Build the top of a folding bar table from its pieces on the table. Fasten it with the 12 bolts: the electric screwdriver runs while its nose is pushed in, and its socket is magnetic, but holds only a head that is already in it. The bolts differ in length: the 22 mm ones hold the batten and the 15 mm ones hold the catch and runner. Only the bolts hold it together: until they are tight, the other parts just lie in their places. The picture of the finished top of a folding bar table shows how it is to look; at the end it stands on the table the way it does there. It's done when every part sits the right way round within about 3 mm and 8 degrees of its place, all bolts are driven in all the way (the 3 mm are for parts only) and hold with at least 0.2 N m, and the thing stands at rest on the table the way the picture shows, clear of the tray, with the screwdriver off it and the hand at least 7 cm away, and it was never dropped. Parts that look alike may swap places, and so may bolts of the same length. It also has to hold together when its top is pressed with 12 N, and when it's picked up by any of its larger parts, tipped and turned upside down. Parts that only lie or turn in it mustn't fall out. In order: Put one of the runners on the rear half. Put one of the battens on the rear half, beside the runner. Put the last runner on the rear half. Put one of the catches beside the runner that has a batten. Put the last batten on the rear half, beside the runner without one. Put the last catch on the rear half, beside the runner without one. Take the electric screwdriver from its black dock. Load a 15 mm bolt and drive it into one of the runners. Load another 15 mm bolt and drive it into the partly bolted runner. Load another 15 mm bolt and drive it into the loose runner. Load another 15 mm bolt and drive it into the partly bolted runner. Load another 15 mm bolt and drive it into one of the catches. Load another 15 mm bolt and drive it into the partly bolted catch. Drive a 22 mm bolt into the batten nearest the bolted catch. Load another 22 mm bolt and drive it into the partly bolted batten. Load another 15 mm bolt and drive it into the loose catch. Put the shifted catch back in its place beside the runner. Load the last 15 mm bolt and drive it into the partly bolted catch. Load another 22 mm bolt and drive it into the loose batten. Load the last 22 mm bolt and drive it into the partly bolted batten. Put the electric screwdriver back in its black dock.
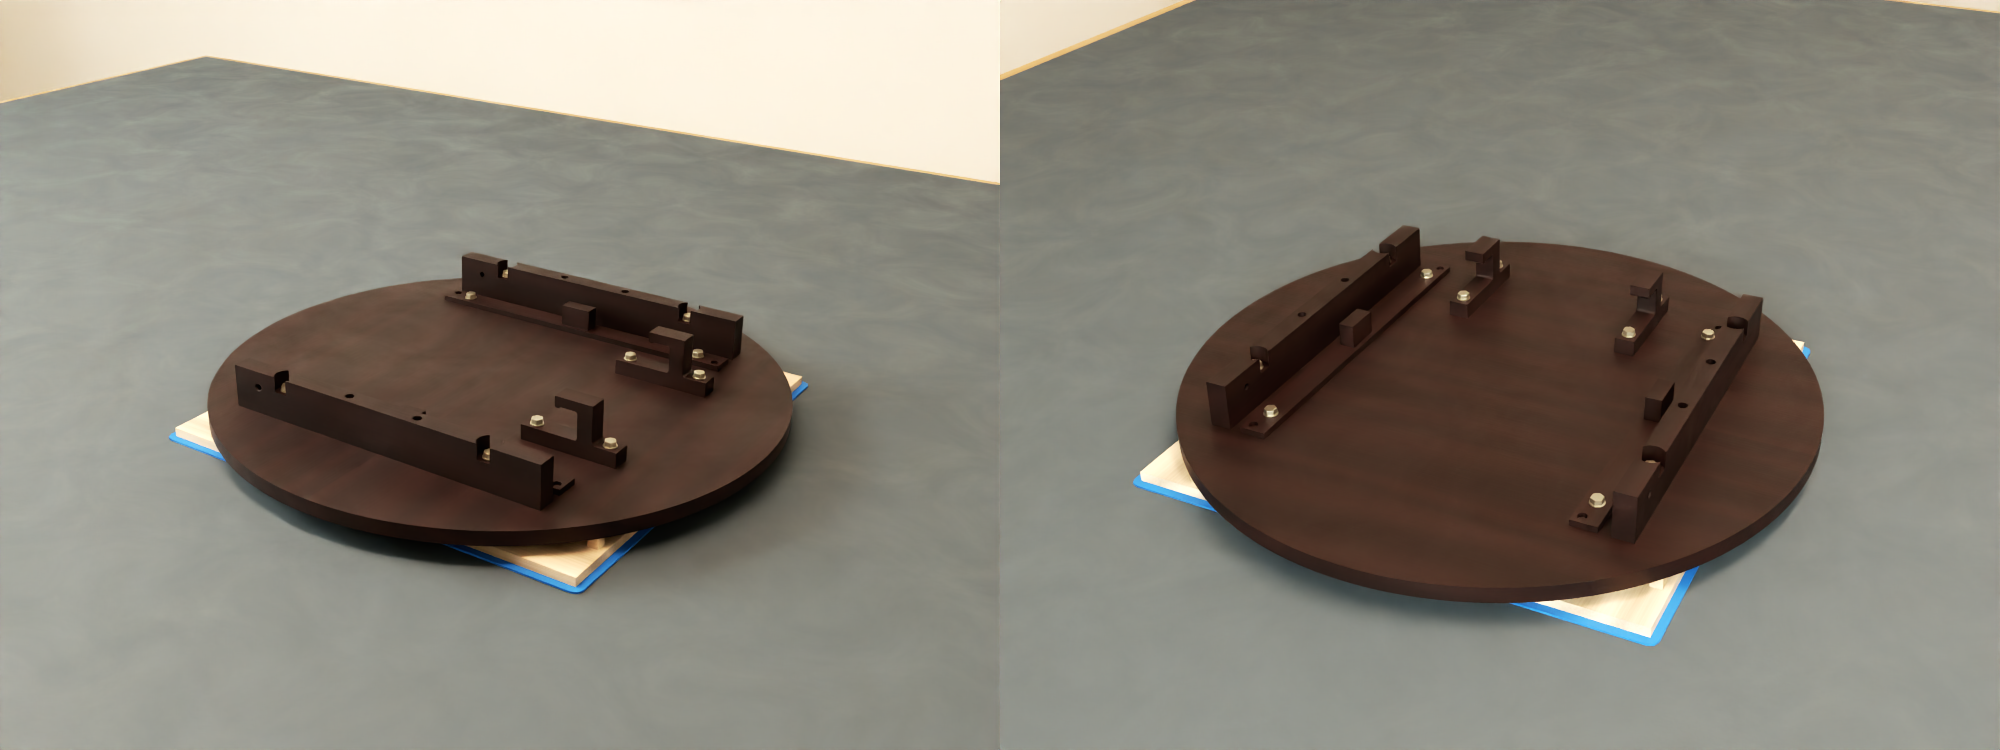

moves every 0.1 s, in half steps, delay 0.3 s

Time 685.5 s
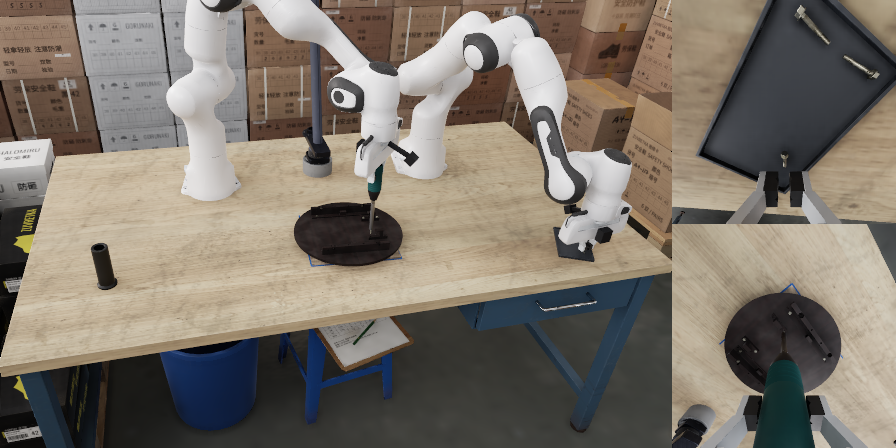C533 R532683587501600500454500411036e438579641 L683733583500600500593500537009e612608640

hold
hold
hold
hold
hold
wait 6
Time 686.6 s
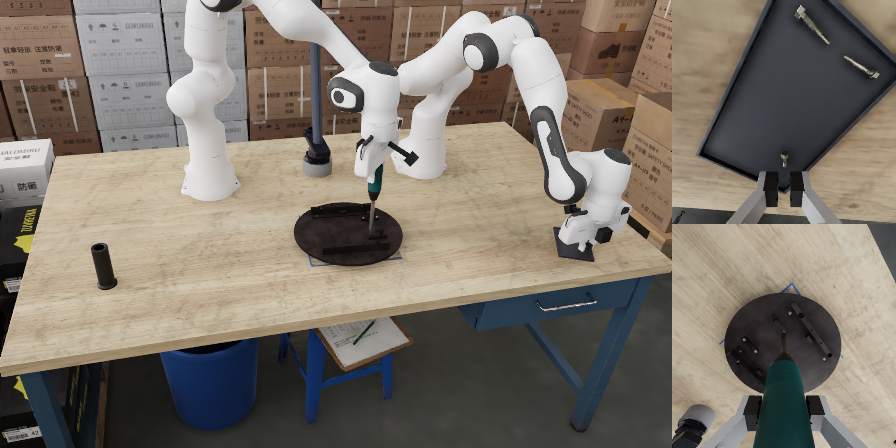C533 R532683587501600500454500411036e438579641 L683733583500600500593500537009e612608640

hold
hold
hold
hold
hold
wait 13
